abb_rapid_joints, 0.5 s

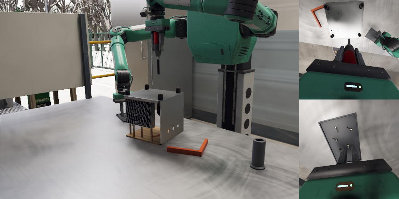R joints 84 49 -121 104 -105 57 -9, 515 -284 15, 0 0 -100, 93 -36 0, 16. L joints 97 17 -81 100 99 -99 84, 515 -12 378, 0 0 -100, 0 -100 0, 34. Torso joints 672. Camera 1343 864 438, -64 -73 -24, -75 67 -3
T_ROB_R: MoveAbsJ [83.7,49.0,-120.8,103.8,-104.6,56.9,-8.5], vmax, fine, tool0;
T_ROB_R: g_MoveTo 15.5;
T_ROB_L: MoveAbsJ [97.3,17.2,-81.3,100.3,98.7,-99.5,84.3], vmax, fine, tool0;
T_ROB_L: g_MoveTo 34.2;
Set_torso [672.2];

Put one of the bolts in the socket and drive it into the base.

T_ROB_R: MoveAbsJ [83.6,49.0,-120.8,103.7,-104.6,56.8,-8.6], vmax, fine, tool0;
T_ROB_R: g_MoveTo 0.0;
T_ROB_L: MoveAbsJ [97.4,17.2,-81.2,100.3,98.8,-99.5,84.3], vmax, fine, tool0;
T_ROB_L: g_MoveTo 24.0;
